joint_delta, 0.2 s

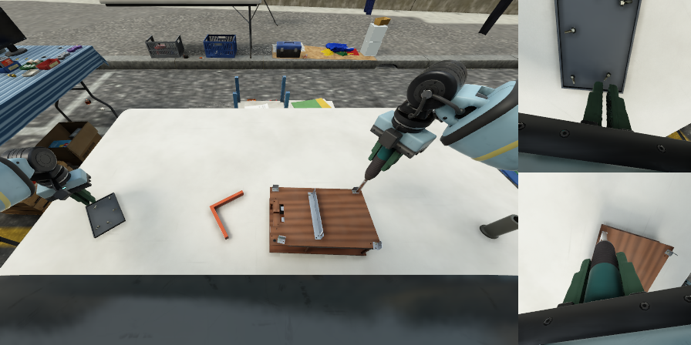R joints 90 54 -62 101 -100 104 -75, 491 -328 236, 0 -2 -100, -88 -47 1, 33. L joints 75 63 -70 58 84 -72 25, 481 598 41, 0 -1 -100, -53 85 -1, 7. Torso joints 461. Base. Camera 155 0 611, 62 0 -78, 0 -100 0

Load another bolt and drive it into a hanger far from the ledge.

R499500500500500499500467 L500500500500500500500501 B500500500
